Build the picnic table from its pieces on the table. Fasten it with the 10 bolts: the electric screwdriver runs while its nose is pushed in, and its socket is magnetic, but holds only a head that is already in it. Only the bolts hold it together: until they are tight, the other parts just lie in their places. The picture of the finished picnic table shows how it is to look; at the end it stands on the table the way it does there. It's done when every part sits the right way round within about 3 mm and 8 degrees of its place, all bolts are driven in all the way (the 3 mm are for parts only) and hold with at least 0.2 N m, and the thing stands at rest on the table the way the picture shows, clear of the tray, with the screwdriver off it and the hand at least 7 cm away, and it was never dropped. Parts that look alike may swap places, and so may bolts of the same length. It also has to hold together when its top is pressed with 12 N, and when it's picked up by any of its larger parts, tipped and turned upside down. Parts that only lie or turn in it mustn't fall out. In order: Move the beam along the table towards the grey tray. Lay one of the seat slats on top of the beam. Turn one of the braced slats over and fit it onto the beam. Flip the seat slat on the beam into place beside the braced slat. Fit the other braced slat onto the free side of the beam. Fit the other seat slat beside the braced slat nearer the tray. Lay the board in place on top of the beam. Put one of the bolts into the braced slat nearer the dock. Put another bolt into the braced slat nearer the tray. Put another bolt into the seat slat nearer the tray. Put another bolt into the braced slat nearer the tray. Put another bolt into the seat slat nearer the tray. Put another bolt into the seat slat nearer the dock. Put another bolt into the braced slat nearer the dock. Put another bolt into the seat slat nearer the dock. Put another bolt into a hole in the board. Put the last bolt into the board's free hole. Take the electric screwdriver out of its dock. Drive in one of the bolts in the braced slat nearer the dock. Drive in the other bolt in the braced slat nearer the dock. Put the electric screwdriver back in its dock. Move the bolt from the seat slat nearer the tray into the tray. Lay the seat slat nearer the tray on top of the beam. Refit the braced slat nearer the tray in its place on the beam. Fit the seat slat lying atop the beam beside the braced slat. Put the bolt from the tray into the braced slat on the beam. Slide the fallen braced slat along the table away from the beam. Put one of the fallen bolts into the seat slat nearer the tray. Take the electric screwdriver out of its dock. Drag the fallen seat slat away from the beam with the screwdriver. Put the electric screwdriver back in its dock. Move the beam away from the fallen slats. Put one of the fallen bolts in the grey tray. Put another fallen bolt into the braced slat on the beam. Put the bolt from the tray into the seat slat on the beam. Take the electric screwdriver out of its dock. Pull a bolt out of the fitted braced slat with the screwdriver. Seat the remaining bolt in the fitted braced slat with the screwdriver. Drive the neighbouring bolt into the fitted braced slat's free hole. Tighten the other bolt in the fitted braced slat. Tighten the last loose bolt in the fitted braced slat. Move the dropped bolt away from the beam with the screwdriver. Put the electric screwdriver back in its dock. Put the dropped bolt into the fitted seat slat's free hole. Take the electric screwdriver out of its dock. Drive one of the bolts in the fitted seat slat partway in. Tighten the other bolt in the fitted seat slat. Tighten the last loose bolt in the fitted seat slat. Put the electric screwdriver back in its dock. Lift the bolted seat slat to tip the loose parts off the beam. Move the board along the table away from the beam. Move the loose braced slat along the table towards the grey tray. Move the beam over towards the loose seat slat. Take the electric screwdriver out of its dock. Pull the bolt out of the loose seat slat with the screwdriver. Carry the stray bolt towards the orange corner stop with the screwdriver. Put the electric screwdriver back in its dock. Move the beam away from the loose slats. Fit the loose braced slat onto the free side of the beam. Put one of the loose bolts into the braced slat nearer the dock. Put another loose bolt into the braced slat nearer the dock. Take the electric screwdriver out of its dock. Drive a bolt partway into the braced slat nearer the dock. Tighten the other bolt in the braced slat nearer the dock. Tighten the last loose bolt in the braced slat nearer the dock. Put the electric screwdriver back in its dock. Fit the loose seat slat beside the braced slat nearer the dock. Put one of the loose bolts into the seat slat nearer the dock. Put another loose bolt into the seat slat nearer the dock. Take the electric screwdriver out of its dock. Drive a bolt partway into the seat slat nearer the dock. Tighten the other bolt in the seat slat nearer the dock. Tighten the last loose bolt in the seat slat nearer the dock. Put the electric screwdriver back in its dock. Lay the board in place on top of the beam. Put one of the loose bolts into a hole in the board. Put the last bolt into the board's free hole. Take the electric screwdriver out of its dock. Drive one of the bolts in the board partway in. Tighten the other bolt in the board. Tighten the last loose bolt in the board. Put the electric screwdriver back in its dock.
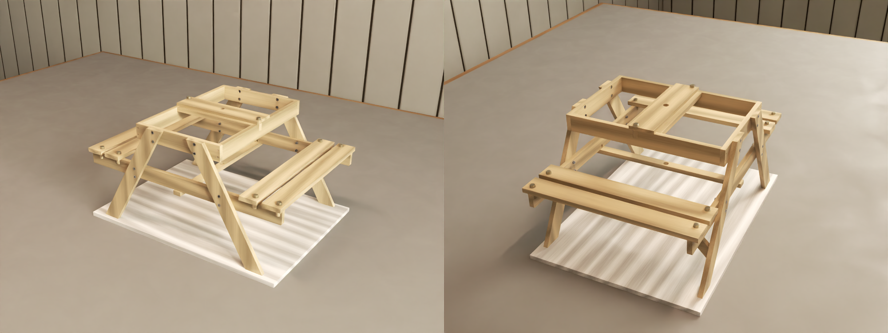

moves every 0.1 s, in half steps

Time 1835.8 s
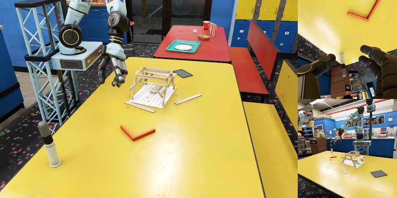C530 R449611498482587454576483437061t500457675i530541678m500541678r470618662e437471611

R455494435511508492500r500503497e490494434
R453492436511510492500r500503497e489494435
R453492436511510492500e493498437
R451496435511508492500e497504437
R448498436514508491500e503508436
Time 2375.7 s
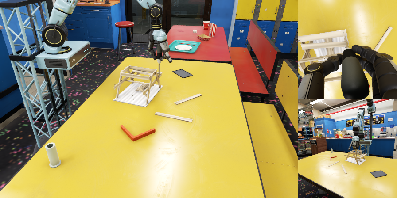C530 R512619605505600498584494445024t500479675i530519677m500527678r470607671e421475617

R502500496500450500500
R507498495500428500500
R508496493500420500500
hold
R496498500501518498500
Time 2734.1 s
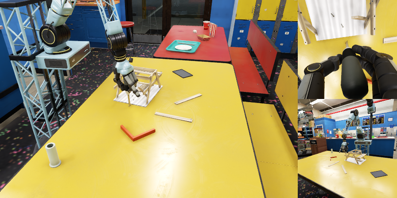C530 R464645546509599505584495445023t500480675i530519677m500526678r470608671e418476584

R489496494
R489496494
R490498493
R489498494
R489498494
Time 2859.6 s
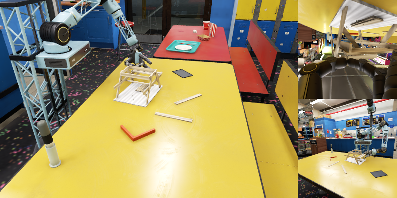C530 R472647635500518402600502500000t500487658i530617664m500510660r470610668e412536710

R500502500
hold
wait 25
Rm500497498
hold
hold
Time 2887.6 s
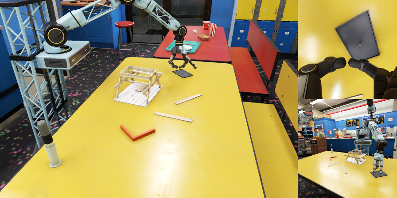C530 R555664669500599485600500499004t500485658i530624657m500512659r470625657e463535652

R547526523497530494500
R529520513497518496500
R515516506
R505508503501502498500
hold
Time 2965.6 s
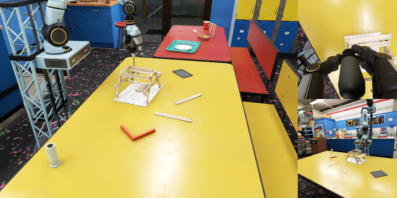C530 R470618634503600499585497447024t500478675i530518677m500526678r470595677e390463627

hold
hold
hold
hold
hold
hold
hold
R500500500
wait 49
R501500498501492498500
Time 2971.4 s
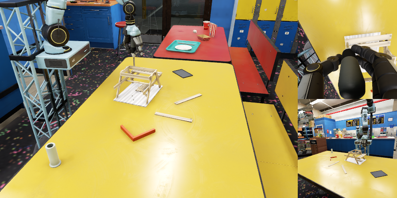C530 R470618634503600499585497447024t500478675i530518677m500526677r470595676e390463627

R502500496501468498500
R505500496500446500500
R506500497500438500500
R506498497500438500500
R507498495500438500500
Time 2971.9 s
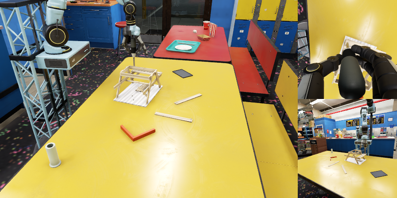C530 R471618633503600501600497496024t500478675i530518677m500526677r470595676e392463624

R507498495500438500500
R507498499500438500500
R504498500500440500500
R506500501500440500500
R506500501501438498500
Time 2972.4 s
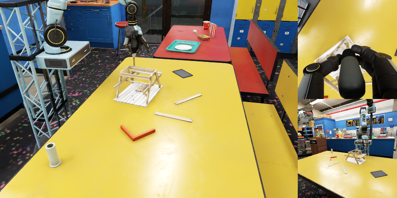C530 R473618633502600502586497552024t500478675i530518677m500526677r470595676e394463621

R506500501500438500500
R504500502500438500500
R505500503500440500500
R504498502500440500500e508502498
R503498504500438500500
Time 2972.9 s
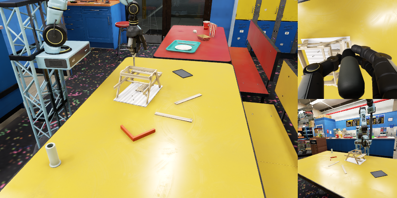C530 R474618634500600503543497590024t500478675i530518677m500526677r470595676e396464618

R503498506500438500500
R503498504500440500500
R502498505502440501500
R502498505502438501500
R502498505500438500500
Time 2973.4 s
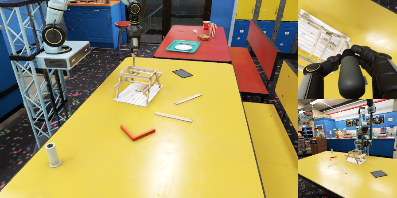C530 R474618635498600503491497600024t500478675i530518677m500526677r470595677e399464616

R499500506500440500500
R499500506500440500500
R499500506500438500500
R497500505500438500500
R497500505500440500500
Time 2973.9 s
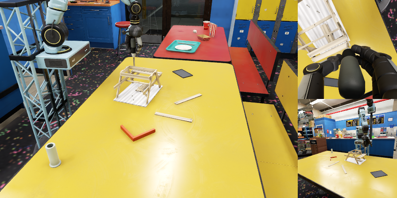C530 R474618637497600501433497574024t500478675i530518677m500526677r470595676e400464614

R498500504502460501500m500479493
R501498498502506501500
R500498496500546500500
R500500496500562500500e494500515
R500500496500564500500
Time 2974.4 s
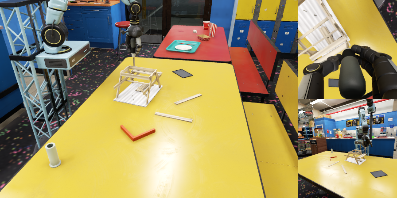C530 R474618636498600502451497587024t500478675i530518677m500526678r470595677e400464614

R501498494499562502500
R501498494499562502500
R501500494500562500500
R498500495500562500500
R498500495500562500500
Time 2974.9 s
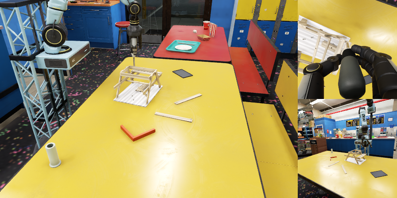C530 R474618635499600503509497600024t500478675i530518677m500526678r470595677e398464617

R498500495500562500500
R497500494500562500500
R496500495500560500500
R496500495500560500500
R495500497500562500500
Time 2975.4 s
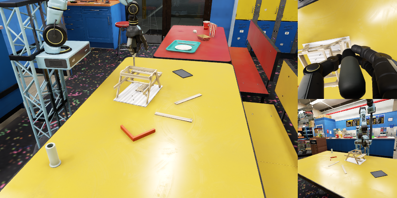C530 R474618634501600503562497578024t500478675i530518677m500526678r470595677e396464619

R495500497500562500500
R495500497500562500500
R494500499500562500500
R494500499500562500500
R494500499500562500500e491500518
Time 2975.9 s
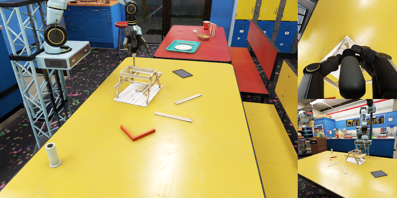C530 R472618633502600502594497535024t500478675i530518677m500526678r470595677e394463621

R494500499500560500500
R493498501500560500500
R493500501500562500500
R494500503500562500500
R495500504500562500500
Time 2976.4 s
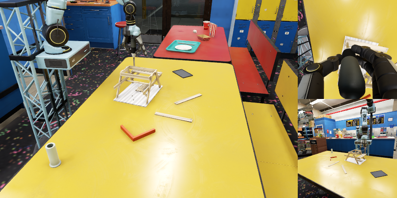C530 R470618634503600501597498478024t500478675i530518677m500526678r470595677e392463625

R495500504500562500500
R495500504500562500500
R495500504500562500500
R497500505500562500500
R497500505500560500500
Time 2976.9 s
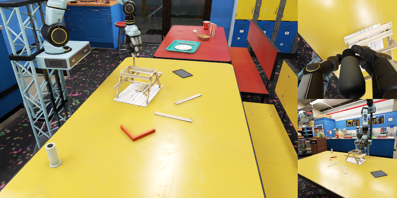C530 R469618635502600499568498427024t500478675i530518677m500526678r470595677e390463629

R497500505500560500500
R498500504500562500500e497504526
R500500504500562500500
R501500507498562499500
R502500505498562499500
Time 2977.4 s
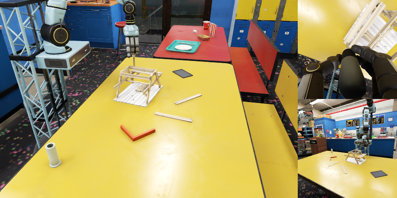C530 R469618636501600497510497401024t500478675i530518678m500526678r470595677e389464635

R500500504500562500500
R502500505500562500500
R502500505500560500500
R503502506500560500500
R504502505500562500500
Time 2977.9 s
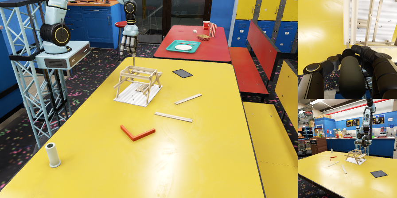C530 R470618638500600497459497409024t500478675i530518677m500526678r470595677e389465641

R505500503499562502500
R504500502499562502500
R505500503500562500500
R504500502500560500500
R504500502500552500500
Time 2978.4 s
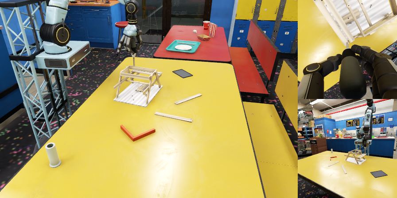C530 R471618638497600498412497452024t500478675i530518677m500526678r470595677e390468648

R504500502498528499500
hold
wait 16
R498498499
hold
hold
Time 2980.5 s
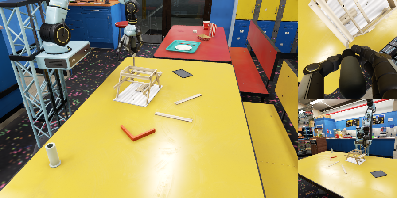C530 R471618639498600498409497458024t500478675i530518678m500526678r470595677e389469650

hold
hold
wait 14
R501496498
hold
hold
